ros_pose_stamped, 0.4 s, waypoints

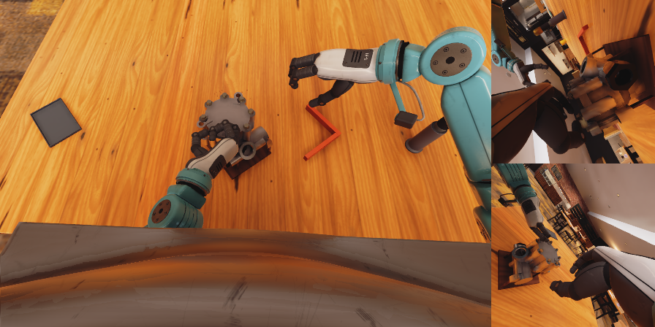R 462 -113 214, 29 29 -91, 18 92 35, 36, tips 38 27 124, 21 77 121, 4 79 123. L 402 91 155, 91 36 -22, -39 91 -13, 8, tips 18 -30 107, 18 -64 108, 7 -43 74. Base. Head 3 66. Camera 122 3 593, 40 2 -92, 4 -100 0
right_pose: {position: {x: 0.4619, y: -0.1127, z: 0.2135}, orientation: {x: 0.116, y: 0.971, z: 0.166, w: 0.131}}
right_gripper: {position: 0.0357}
right_thumb: {thumb_x: 0.0384, thumb_y: 0.0272, thumb_z: 0.1241}
right_index: {index_x: 0.0215, index_y: 0.0770, index_z: 0.1207}
right_middle: {middle_x: 0.0042, middle_y: 0.0789, middle_z: 0.1226}
left_pose: {position: {x: 0.4017, y: 0.0913, z: 0.1550}, orientation: {x: -0.195, y: 0.756, z: 0.076, w: 0.620}}
left_gripper: {position: 0.0082}
left_thumb: {thumb_x: 0.0180, thumb_y: -0.0302, thumb_z: 0.1066}
left_index: {index_x: 0.0179, index_y: -0.0638, index_z: 0.1077}
left_middle: {middle_x: 0.0066, middle_y: -0.0432, middle_z: 0.0743}
base: {forward: 0.0000, left: 0.0000, turn_left: 0.000}
head: {pan: 0.044, tilt: 1.159}

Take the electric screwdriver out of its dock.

right_gripper: {position: 0.0000}
right_thumb: {thumb_x: 0.0663, thumb_y: 0.0946, thumb_z: 0.0802}
right_index: {index_x: 0.0229, index_y: 0.0813, index_z: 0.1061}
right_middle: {middle_x: 0.0049, middle_y: 0.0848, middle_z: 0.1120}
left_thumb: {thumb_x: 0.0179, thumb_y: -0.0300, thumb_z: 0.1058}
left_index: {index_x: 0.0179, index_y: -0.0637, index_z: 0.1076}
left_middle: {middle_x: 0.0066, middle_y: -0.0432, middle_z: 0.0744}
